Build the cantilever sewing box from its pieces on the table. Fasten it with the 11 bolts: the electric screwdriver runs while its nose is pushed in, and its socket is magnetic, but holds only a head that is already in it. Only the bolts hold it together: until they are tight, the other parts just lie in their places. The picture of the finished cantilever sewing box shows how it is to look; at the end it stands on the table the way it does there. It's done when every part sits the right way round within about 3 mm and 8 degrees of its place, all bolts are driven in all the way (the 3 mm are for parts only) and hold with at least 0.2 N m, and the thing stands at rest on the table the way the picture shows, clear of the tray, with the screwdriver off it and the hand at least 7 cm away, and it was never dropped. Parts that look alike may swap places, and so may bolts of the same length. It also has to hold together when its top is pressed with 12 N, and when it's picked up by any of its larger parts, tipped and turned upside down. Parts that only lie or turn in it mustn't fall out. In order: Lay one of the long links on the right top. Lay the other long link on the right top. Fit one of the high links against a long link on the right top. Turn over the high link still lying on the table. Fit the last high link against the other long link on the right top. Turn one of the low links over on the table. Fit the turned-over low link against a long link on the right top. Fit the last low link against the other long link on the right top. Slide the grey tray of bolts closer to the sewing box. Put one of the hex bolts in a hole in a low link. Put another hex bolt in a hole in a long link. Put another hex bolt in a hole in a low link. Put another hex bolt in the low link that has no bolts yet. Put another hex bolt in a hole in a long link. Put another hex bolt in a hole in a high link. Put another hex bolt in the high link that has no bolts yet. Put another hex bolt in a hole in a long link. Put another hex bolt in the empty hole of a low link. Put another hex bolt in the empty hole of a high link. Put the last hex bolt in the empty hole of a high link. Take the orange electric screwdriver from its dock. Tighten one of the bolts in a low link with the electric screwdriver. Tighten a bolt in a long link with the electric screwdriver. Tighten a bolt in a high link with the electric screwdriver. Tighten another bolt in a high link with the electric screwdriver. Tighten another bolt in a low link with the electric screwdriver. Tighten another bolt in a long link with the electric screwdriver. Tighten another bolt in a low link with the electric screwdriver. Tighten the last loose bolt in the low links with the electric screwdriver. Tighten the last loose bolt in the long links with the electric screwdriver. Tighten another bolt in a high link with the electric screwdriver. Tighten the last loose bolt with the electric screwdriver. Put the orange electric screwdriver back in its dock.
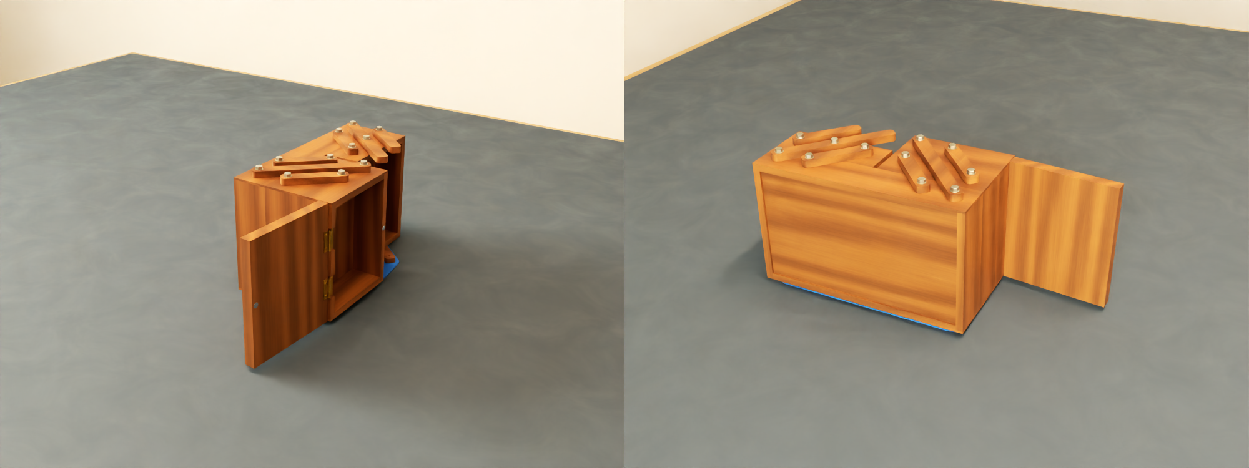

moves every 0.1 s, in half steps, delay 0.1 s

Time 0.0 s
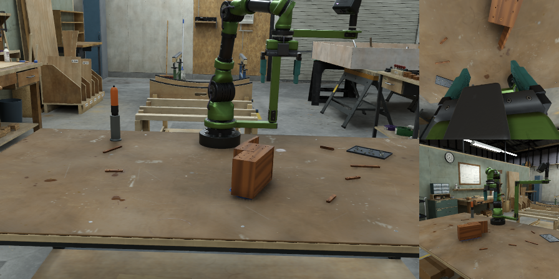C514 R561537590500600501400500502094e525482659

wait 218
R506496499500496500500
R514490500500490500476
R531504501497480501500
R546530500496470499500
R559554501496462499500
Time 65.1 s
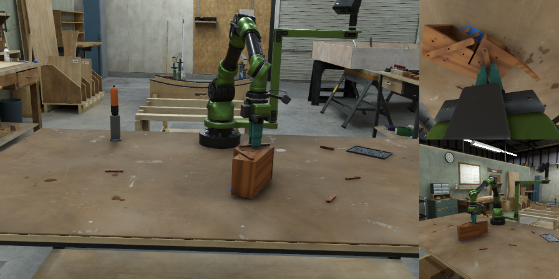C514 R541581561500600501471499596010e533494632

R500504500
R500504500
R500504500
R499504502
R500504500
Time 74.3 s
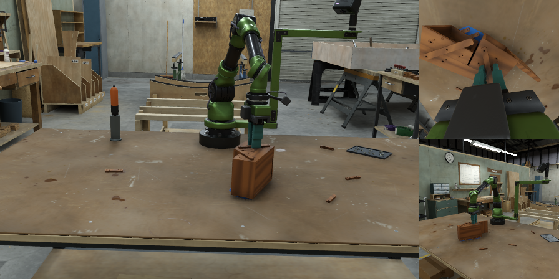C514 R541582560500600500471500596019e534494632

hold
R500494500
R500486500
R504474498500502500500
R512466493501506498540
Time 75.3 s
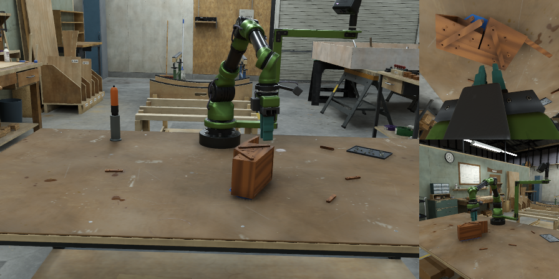C514 R553574551509600501495500600032e537500625

R595498441498548482540
R595506446495546482531
R592518449494542484500
R582538457493538486500
R574562466493532488500
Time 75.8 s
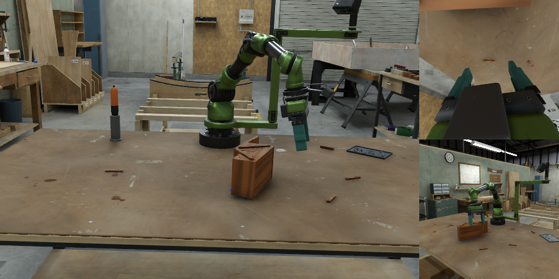C514 R575575538522597493532499595085e544510617

R562576469495528489500
R554582474494524491500
R543578479494520494500
R537568484494516494500
R524554490496510495500
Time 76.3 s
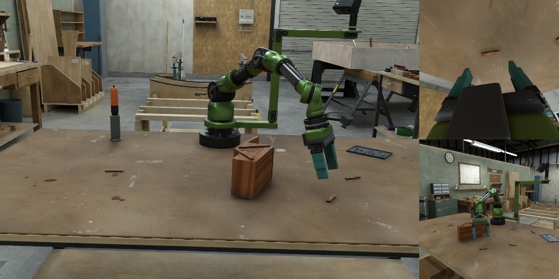C514 R591594530527595483554499584085e552523613

R513544495
R505528496498502499500
hold
hold
hold
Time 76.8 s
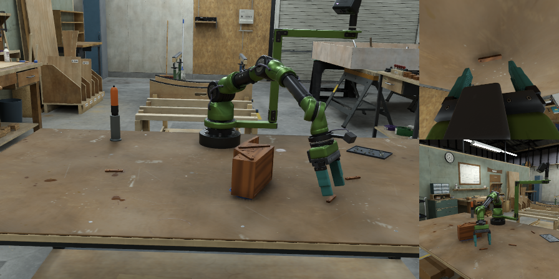C514 R594604529528594480559500581085e554528611

hold
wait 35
R499506504504500505483
R497514508508500513500
R496520509510498517500
R494522508510498517500
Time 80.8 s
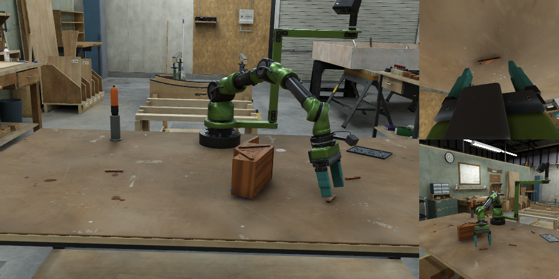C514 R594606530521597485558500581081e556532610

R496522507510498514500
R495518504506500509500
R496516502
R500512500502500501500
R502510501
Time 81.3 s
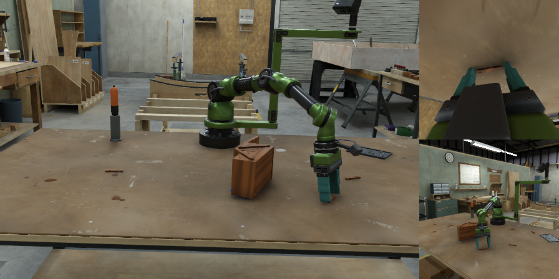C514 R593610531514598490558500582068e557538609

hold
R500504500500500500460
R500504500500500500460
R500502500500500500460
R500504500501500498460
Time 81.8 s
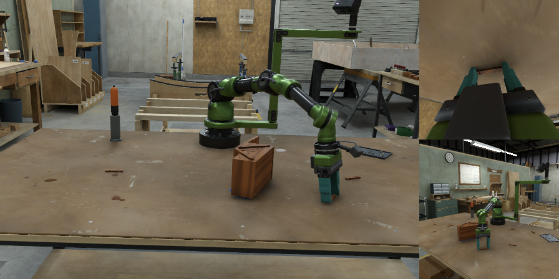C514 R593611531514599490558500582057e557540608

R500502500500500500490
R500504500500500500490
R500504500500500500490
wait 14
R500502500
R500496500
R498486499
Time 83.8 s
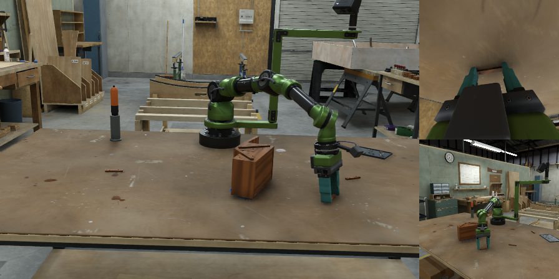C514 R593611531514599490558500582057e557540608

R496468499500498500500
R490454500500496500500
R480442501500492500500
R468430500500488500500
R457420500500482500500
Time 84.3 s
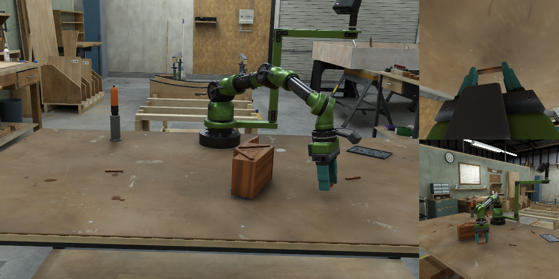C514 R590600531514599490554500584057e556534609

R450416500500480500500
R444414501500478500500
R437420503502474501500
R425432507502470501500
R415450508500466500500
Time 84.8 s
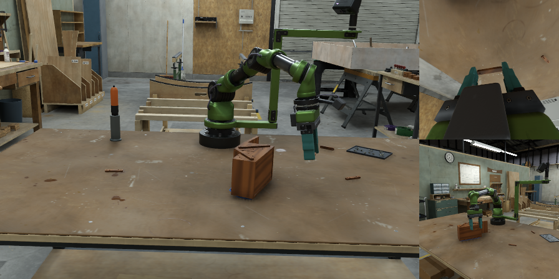C514 R575578531516599494535500594057e547522611

R404474510500460500500
R398492511502456501500
R397498513502454501500
R397500513500454500500
R399504514500454500500
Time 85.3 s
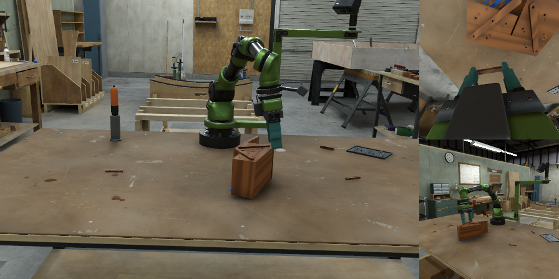C514 R546573535518598501493500600057e532511612

R406508514500454500500
R419512513502460501500
R437518511502468501500
R459526506500480500500
R479526503500490500500
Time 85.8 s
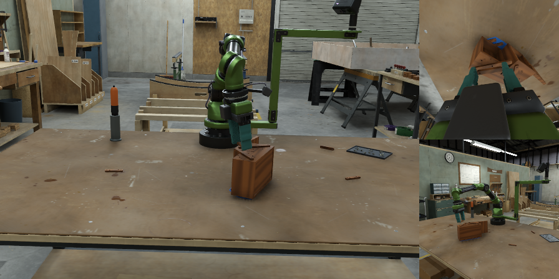C514 R528576538517598507463500593057e524510612

hold
R498504499
hold
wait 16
R500502500
R500506500
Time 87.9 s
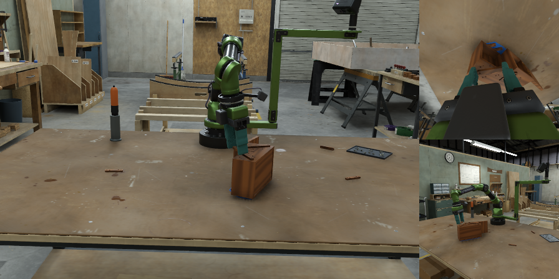C514 R526579538516598507461500592057e522511611

R499510502
R499510502
R500506500
R500506500
hold
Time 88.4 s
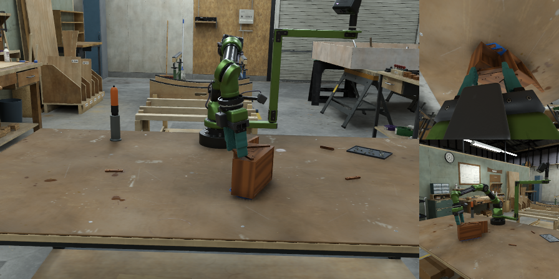C514 R526581538516598507461500592057e522511611

R500504500
R500504500
R500504500
R500504500
R500504500
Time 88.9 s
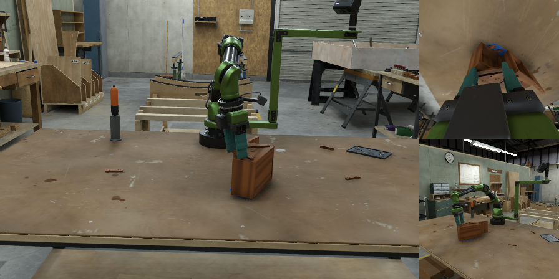C514 R526582538516598507461500592057e522511611

R500504500
R502504501
R502504501
R502504501500498500500
hold
hold
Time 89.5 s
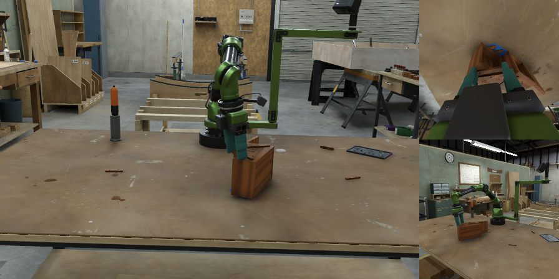C514 R526582538516598506460500592057e522511611

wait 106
R500502500500500500514
R500502500500500500507
hold
hold
hold
hold
R500500500
R500494500
R500484500
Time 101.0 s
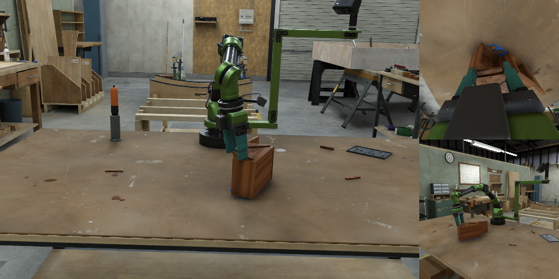C514 R526582538516598506460501592064e522511611

R492474502
R479470505499502502487
R457484510498506506500
R434504516497508508500
R416518525496508509500
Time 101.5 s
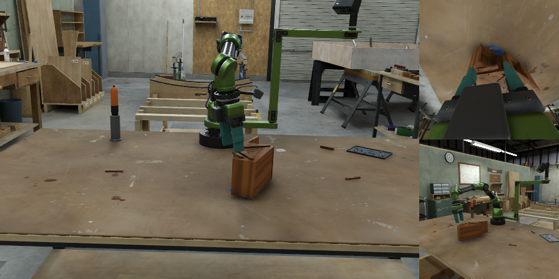C514 R522577539514599505462501592064e521508613

R405522533496510509500
R403524540497510512500
R404526546497510512500
R406526550497512512500
R406528550497512512500
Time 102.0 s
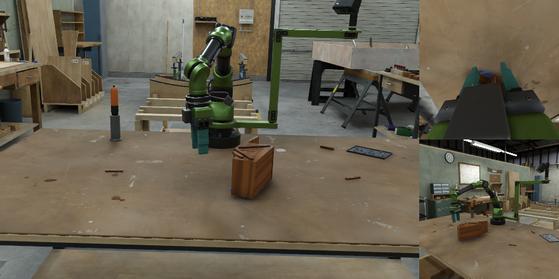C514 R497583548505600501470501595051e516502619

R403528548498512513500
R403526543498512513500
R401526539498512513500
R400526537498510513500
R399528535498510513500
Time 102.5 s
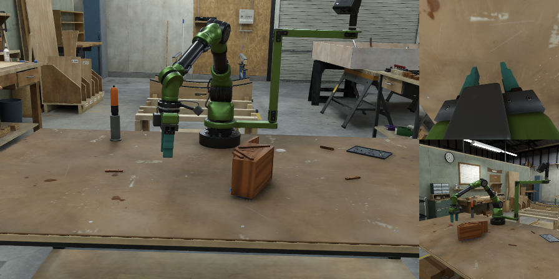C514 R469591561493600498482500598051e508500622

R400528534498512513500
R402526538498512513500
R408526539498512513500
R422526541499510512500
R435524538500508510500
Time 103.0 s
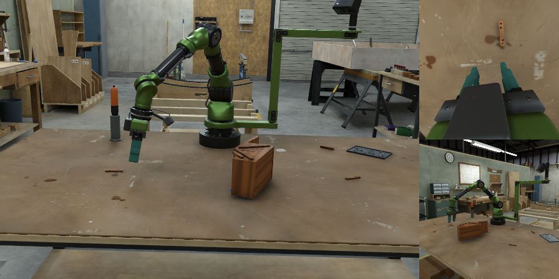C514 R445598570482598498491500600051e502503620

R458526527500504507500
R478530514499502504500
R491524506
hold
hold
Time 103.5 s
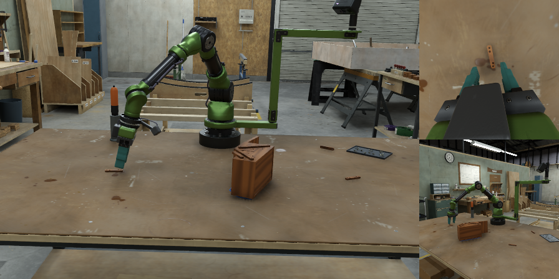C514 R435605577476597499495500600051e497506619

hold
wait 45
R500500500499500504497
R499498502499500516496
R497500505498500528508
R496504507498498542500
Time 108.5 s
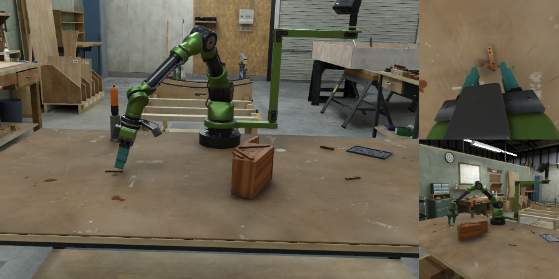C514 R435605577472596499495500600051e500505618

R496508507498498549497
R496508507497498551500
R494508506497498544500
R496514502498498532500
R499520502499498519508
